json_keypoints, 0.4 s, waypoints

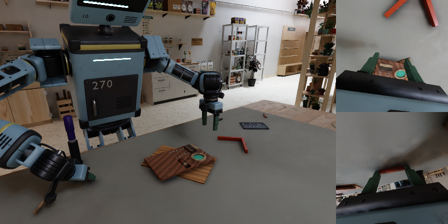R 334 -227 19, -54 41 -73, -60 -80 0, 65. L 426 343 123, 0 0 -100, 100 -8 0, 67. Base. Camera 1024 -274 472, -80 51 -31, 55 84 -3
{"right": {"points": [399.1, -276.3, 107.2, 359.7, -193.2, 19.1, 308.4, -261.4, 19.1]}, "left": {"points": [425.8, 342.9, 242.6, 468.8, 339.4, 122.6, 382.4, 346.0, 122.7]}, "base": [0.0, 0.0, 0.000]}

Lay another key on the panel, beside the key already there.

{"right": {"points": [393.7, -253.2, 129.5, 349.7, -191.2, 29.5, 317.7, -257.9, 29.6]}, "left": {"points": [425.5, 343.2, 242.7, 468.5, 339.7, 122.7, 382.1, 346.4, 122.8]}, "base": [-0.3, -0.2, 0.000]}
